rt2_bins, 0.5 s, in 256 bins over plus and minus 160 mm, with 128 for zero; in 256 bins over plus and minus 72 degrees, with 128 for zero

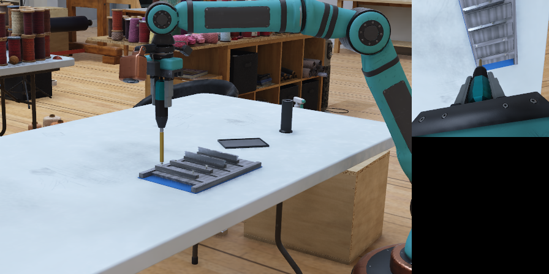R 692 535 206, -1 -1 -100, -100 5 1, 34. Base. Camera -409 1958 572, 54 -80 -25, -83 -56 2

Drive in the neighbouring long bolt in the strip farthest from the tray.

0 128 128 124 128 128 128 201 128 128 128
